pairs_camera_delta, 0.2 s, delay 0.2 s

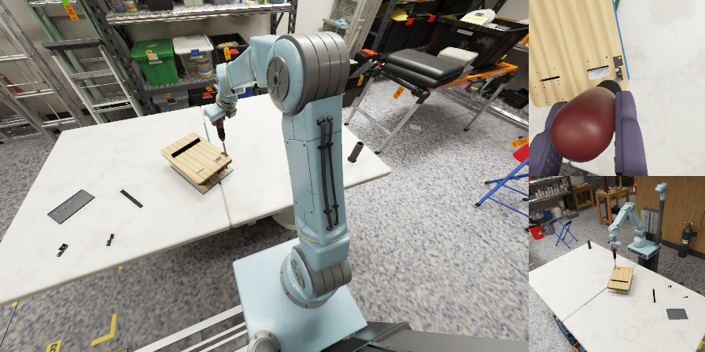R -166 -226 688, -36 31 88, 65 -59 47, 34. Base. Camera 697, 0 -62 -78

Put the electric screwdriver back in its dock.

position x=+0 y=-9 z=-12 rotation rx=+0.0 ry=-0.1 rz=+0.1 grip=-8 | base forward=+0 left=+0 turn_left=+0.0
